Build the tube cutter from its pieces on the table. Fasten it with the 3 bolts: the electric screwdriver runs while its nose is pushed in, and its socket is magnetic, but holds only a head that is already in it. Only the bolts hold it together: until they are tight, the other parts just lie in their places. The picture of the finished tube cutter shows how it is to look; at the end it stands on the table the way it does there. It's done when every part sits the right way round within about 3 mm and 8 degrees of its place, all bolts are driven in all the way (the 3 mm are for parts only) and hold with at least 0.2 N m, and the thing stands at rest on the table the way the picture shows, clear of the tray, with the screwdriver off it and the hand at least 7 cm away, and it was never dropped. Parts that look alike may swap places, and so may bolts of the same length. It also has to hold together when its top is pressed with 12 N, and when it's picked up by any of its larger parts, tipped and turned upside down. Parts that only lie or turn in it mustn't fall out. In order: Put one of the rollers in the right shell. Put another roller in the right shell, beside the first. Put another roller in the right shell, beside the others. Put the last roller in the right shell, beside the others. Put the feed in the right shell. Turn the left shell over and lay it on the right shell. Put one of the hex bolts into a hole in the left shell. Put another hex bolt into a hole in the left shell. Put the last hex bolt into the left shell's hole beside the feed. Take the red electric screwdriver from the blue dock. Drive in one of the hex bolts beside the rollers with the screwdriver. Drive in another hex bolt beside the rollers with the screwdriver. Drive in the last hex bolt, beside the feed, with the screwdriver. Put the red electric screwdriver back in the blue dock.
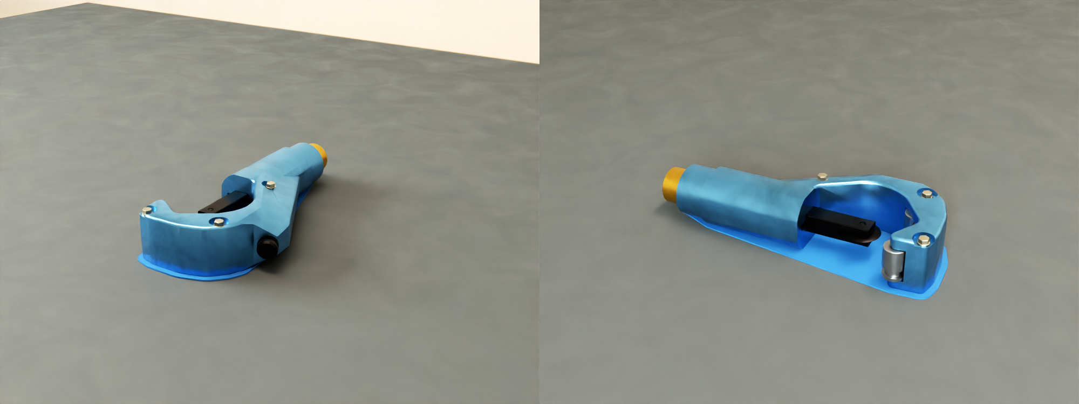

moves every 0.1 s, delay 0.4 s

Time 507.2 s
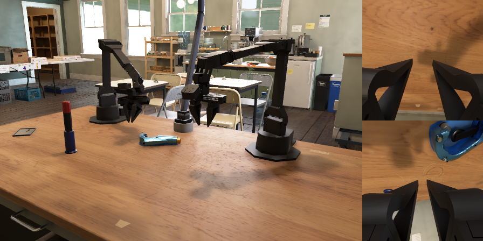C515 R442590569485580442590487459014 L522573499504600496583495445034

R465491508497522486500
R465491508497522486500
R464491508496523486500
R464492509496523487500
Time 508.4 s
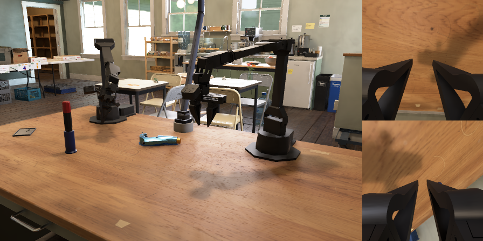C515 R410593577479587455528461412014 L522573499504600496583495445034

R467495509494523489500
R467494508494523489500
R467494507493523489500
R467494507493524490500
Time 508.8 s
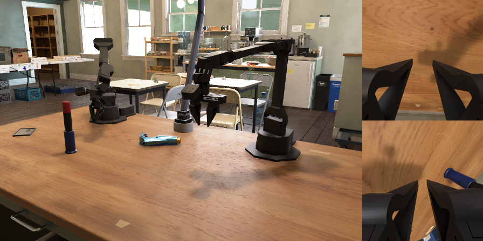C515 R401594580479588458504458409014 L522573499504600496583495445034

R467494507493524490500
R467494507493524490500
R467497508493523490500
R466502509495524490500
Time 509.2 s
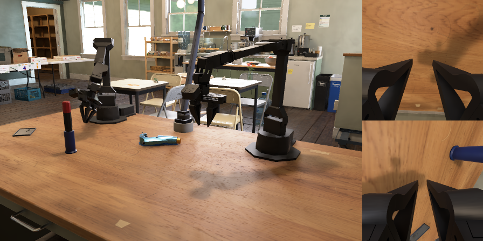C515 R389595583479589461474456414014 L522573499504600496583495445034

R466504509495524491500
R465502506494524491500
R465501504494524491500
R465501504494524491500
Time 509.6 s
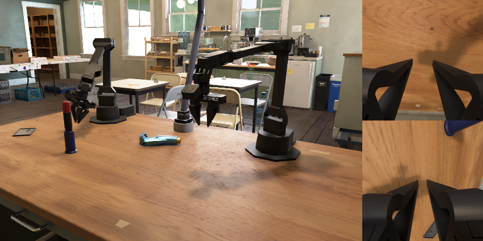C515 R379596586478590463449457426014 L522573499504600496583495445034

R466500504493524491500
R466497502492524492500
R465496501492524492500
R465497501492524493500
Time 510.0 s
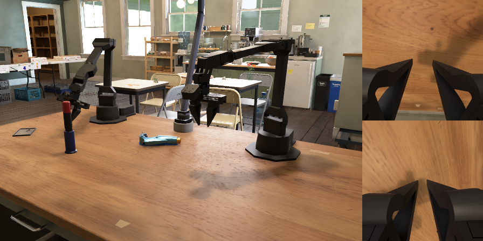C515 R369597588478591464428460444014 L522573499504600496583495445034

R465498502492524493500
R464499502492524493500
R464499503492524493500
R463498503492524493500
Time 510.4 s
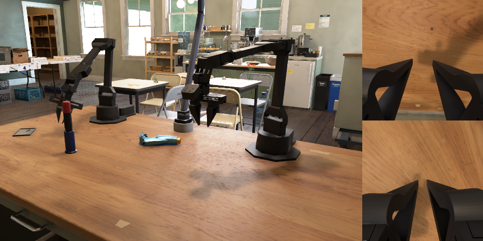C515 R359598590477591464412465467014 L522573499504600496583495445034

R462498503492524493500
R462497503491524494500
R462498503491525494500
R462498503491525494500
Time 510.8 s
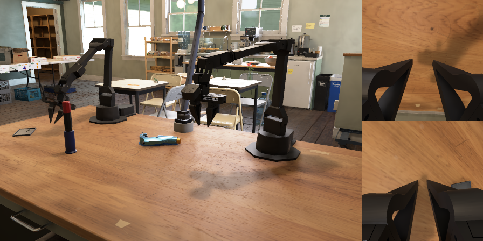C515 R351599592476590465405471489014 L522573499504600496583495445034

R462498503491524494500
R462498503491524495500
R462497504491524495500
R462497505491524496500
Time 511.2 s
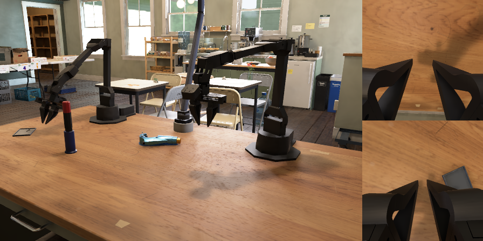C515 R339600595474590465404480520014 L522573499504600496583495445034

R463497505492524496500
R464498504492523496500
R467500502492520497500
R472503500493515498500
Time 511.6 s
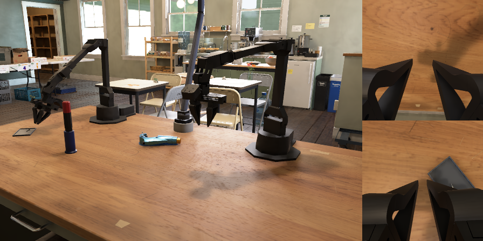C515 R329601597471589465411489545014 L522573499504600496583495445034

R478506498495511499500
R484509496
R489510495498503501500
R491509494
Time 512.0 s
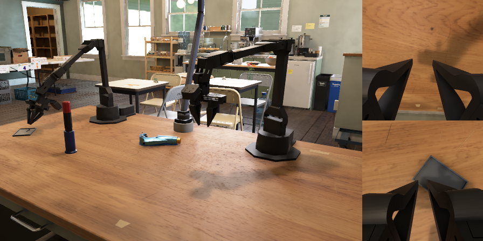C515 R320602599468588466424498565014 L522573499504600496583495445034

R492505494
R493502494
hold
hold
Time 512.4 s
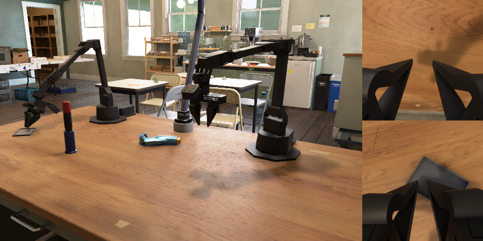C515 R317606599468588466429501570014 L522573499504600496583495445034

hold
hold
hold
hold
